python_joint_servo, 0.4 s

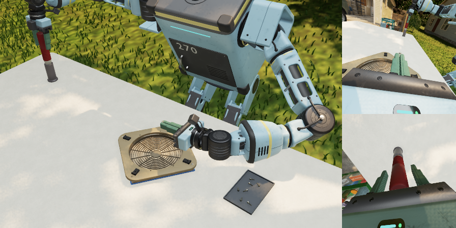R joints 115 100 -77 94 92 -93 -5, 365 -642 181, 9 0 -100, 0 100 0, 64. L joints 64 51 -54 107 140 -45 94, 446 85 116, -1 -100 -9, -100 1 0, 2. Torso joints 366. Base. Camera 1143 636 837, -64 -48 -61, -59 81 -2
right.servo_j([2.014, 1.738, -1.351, 1.643, 1.604, -1.620, -0.084])
right.gripper.move(0.064)
left.servo_j([1.120, 0.884, -0.936, 1.870, 2.448, -0.779, 1.632])
left.gripper.move(0.002)
torso.move(0.366)
base.move(0.000, 0.000, 0.000)

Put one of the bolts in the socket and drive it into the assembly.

right.servo_j([2.000, 1.687, -1.333, 1.596, 1.585, -1.713, -0.081])
left.servo_j([1.120, 0.884, -0.935, 1.870, 2.448, -0.779, 1.632])
left.gripper.move(0.000)
